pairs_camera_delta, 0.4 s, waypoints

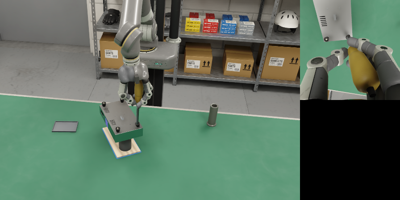R -54 -1 1327, 7 79 62, 95 -23 19, 21, tips 0 -15 176, 30 2 172, 0 30 180, -30 2 173. Base. Camera 1031, 3 -83 -56

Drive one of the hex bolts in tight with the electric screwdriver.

position x=+1 y=-3 z=-1 rotation rx=+0.3 ry=+0.2 rz=-0.3 grip=-15 thumb thumb_x=+0 thumb_y=+19 thumb_z=-8 index index_x=+0 index_y=+0 index_z=+0 middle middle_x=+0 middle_y=-34 middle_z=-13 ring ring_x=+0 ring_y=+0 ring_z=+0 | base forward=+0 left=+0 turn_left=+0.0
